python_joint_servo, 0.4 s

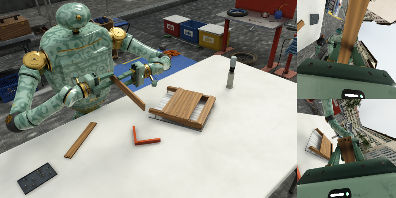R joints 60 40 -43 118 133 -47 68, 449 -13 342, -1 100 0, 18 0 98, 39. L joints 65 39 -48 108 140 -48 60, 493 10 334, 1 -100 0, 18 0 98, 38. Torso joints 250. Base. Camera 1346 -452 893, -67 48 -57, 61 79 -6
right.servo_j([1.042, 0.705, -0.743, 2.060, 2.322, -0.824, 1.186])
right.gripper.move(0.039)
left.servo_j([1.139, 0.678, -0.836, 1.889, 2.441, -0.838, 1.052])
left.gripper.move(0.038)
torso.move(0.250)
base.move(0.000, 0.000, 0.000)

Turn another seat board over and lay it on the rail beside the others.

right.servo_j([1.043, 0.704, -0.745, 2.059, 2.321, -0.824, 1.187])
right.gripper.move(0.056)
left.servo_j([1.138, 0.680, -0.836, 1.892, 2.435, -0.831, 1.053])
left.gripper.move(0.032)
